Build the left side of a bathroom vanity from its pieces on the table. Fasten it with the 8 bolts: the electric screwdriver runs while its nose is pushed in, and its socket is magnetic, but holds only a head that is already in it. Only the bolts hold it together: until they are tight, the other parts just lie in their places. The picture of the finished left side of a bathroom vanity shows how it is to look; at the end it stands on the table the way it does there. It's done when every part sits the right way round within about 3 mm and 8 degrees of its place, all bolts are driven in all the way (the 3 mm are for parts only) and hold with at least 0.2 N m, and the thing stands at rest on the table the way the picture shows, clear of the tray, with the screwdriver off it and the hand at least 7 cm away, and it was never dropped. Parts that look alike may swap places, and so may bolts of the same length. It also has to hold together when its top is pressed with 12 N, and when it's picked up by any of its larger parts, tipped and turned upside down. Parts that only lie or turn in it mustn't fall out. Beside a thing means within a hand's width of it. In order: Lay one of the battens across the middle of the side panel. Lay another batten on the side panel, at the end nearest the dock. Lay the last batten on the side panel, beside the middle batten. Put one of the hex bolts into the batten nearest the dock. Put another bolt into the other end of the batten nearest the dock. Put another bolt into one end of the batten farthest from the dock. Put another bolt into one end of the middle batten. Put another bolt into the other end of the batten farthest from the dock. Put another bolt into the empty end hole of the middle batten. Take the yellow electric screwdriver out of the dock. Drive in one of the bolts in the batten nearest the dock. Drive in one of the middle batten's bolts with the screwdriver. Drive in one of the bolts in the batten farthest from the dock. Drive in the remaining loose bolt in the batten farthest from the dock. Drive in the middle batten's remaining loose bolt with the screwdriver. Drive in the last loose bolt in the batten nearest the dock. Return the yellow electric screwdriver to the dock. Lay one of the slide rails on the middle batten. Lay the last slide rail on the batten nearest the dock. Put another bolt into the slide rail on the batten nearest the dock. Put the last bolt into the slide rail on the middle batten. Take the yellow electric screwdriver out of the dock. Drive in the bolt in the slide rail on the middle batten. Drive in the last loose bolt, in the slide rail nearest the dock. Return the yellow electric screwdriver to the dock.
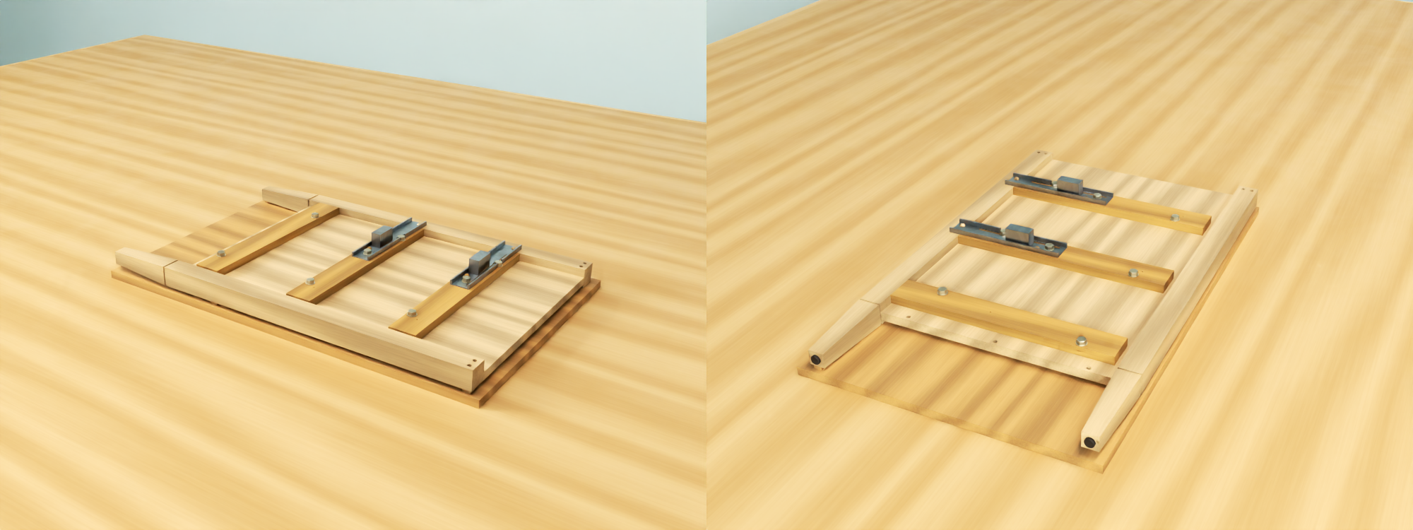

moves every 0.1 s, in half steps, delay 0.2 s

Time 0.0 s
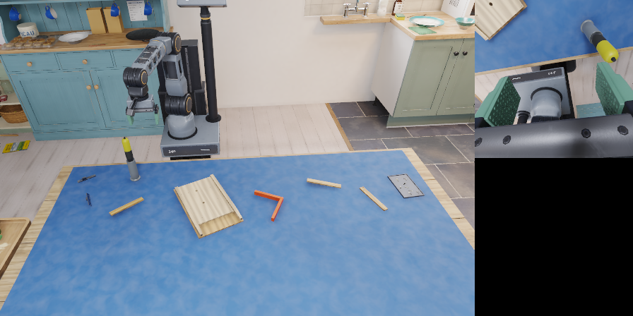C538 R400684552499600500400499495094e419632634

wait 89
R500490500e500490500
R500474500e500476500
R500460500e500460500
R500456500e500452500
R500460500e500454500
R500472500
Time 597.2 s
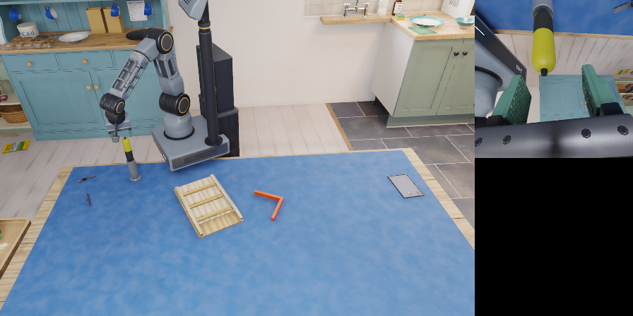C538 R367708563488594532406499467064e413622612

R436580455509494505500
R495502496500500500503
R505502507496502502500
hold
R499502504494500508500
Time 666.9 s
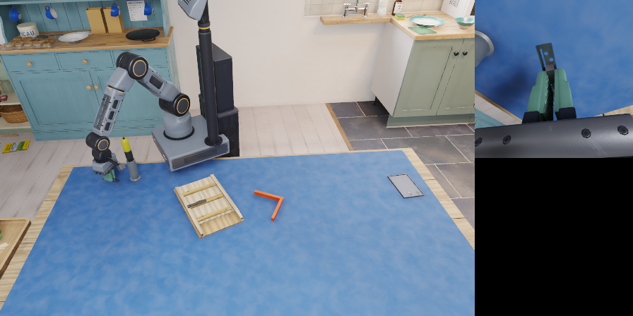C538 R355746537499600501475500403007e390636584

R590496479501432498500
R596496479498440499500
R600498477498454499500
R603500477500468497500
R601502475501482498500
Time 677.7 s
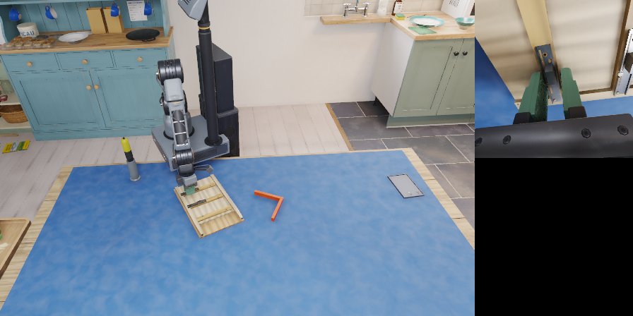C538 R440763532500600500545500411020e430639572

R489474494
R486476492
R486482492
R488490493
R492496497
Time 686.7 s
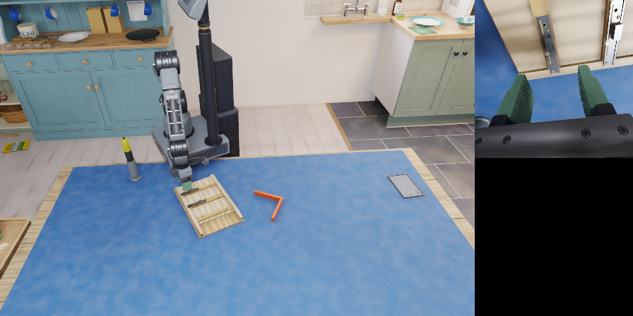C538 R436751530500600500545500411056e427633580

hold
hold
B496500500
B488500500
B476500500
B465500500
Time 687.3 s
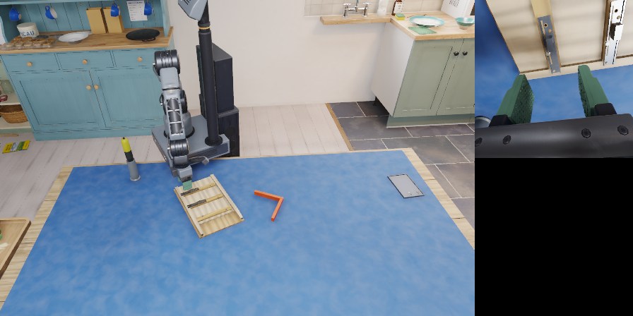C538 R437751530500600500545500411056e427633581

B455500499
R500498500 B446500499
B439500499
B435500499
B433500499
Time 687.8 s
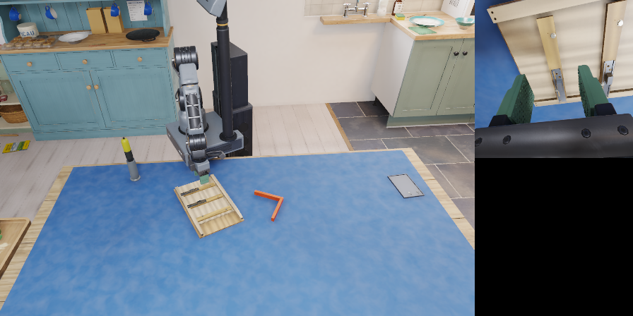C538 R457750541500600500545500411056e444633590

B432500499
B434500500
R500500500 B438500500
B444500500
B451500499
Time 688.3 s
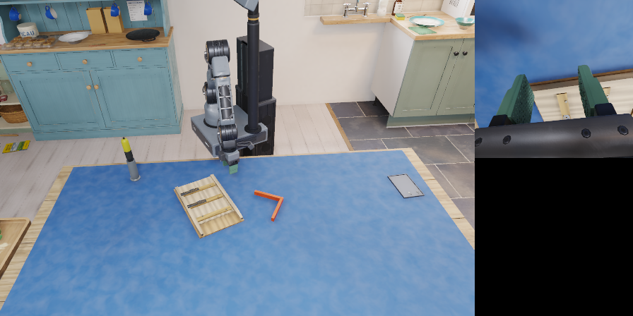C538 R488750557500600500545500411056e475633606

B461500499
B471500500
B482500500
B493500501
R501500498 B500500505
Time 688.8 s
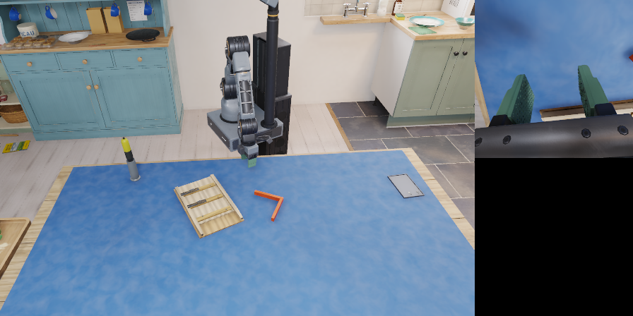C538 R506750566500600500545500411056e497633616

R508500499500498500500 B501500513
R519500502500496500500 B500500521
R523500503500494500500 B500500529
R522500502500492500500 B501500536
R523500503500492500500 B501500543
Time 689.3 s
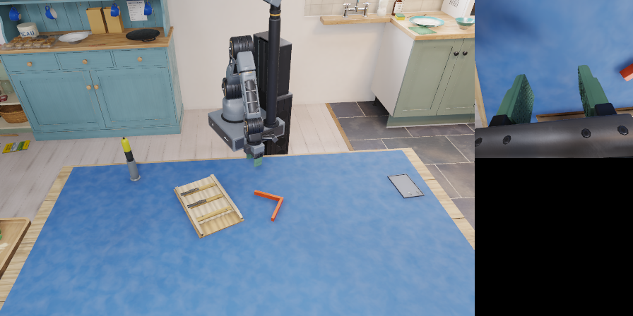C538 R514750567500600500550500413056e501633617

R522500505500494500500 B500500549
R521500506500494500500 B500500555
R518500506500494500500 B500500561
R518500506500494500500 B500500566
R517500508 B500500570
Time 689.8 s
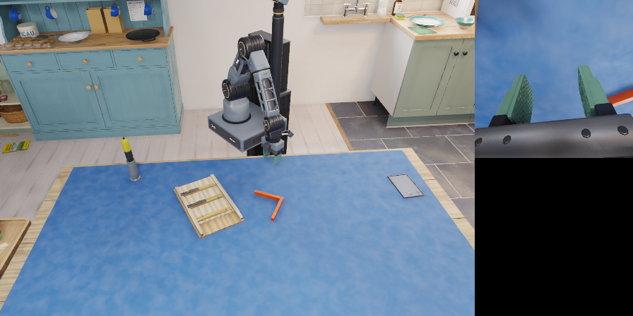C538 R534750571500600500567500426056e511633618

R515500507500496500500 B500500574
R511500506500496500500 B500500578
R509500507500496500500 B500500582
R509500507500496500500 B500500584
R508500506 B500500586
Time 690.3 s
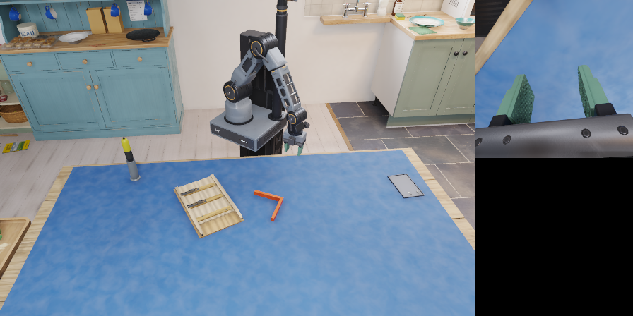C538 R563750587500600500588500452056e525633622

R506500505501498498500 B500500587
B500500587
B500500586
B500500585
R498500499 B500500583
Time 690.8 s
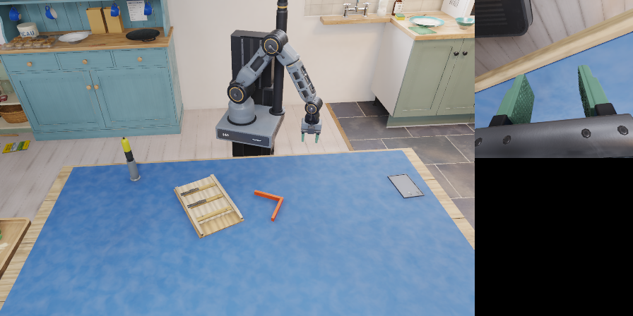C538 R586750610500600500599500484056e537633631

R497500498 B500500581
R497498495500502500500 B500500577
R496498492 B500500574
R496500489500504500500 B500500569
R496500486 B500500563
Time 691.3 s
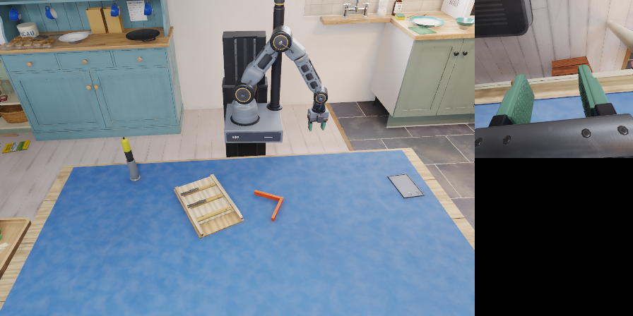C538 R597750634500600500599500510056e546633642

R497500485500504500500 B500500558
R497500485498506499500 B500500552
R496500482498506499500 B501500546
R496500479500506500500 B501500538
R497500478502506501500 B500500531
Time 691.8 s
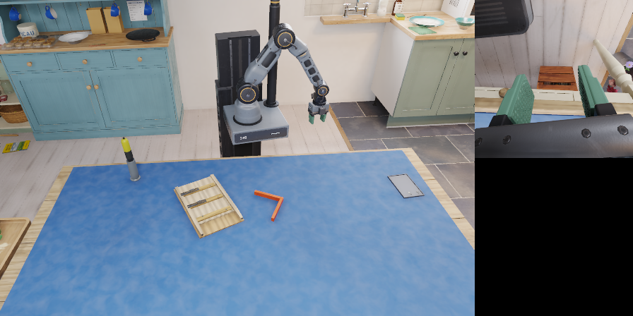C538 R602750653500600500595500530056e549633651

R499500479500506500500 B499500524
R497500478500506500500 B500500517
R497500478500506500500 B500500509
R499500476500508500500 B503500502
R499498479 B512500499
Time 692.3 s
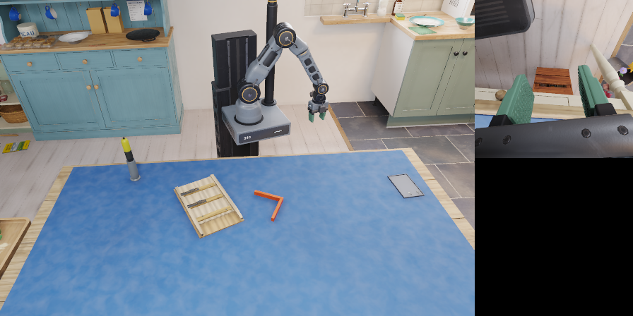C538 R602750657500600500594500534056e550633653

R499500482500504500500 B525500498
R500500487 B538500499
R499500494500502500500 B549500499
B557500499
B563500498
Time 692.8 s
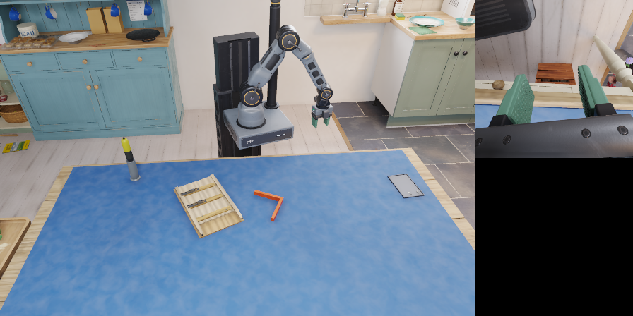C538 R605750641500600500595500530056e553633642

B565500498
B563500498
B558500498
B551500499
B542500499
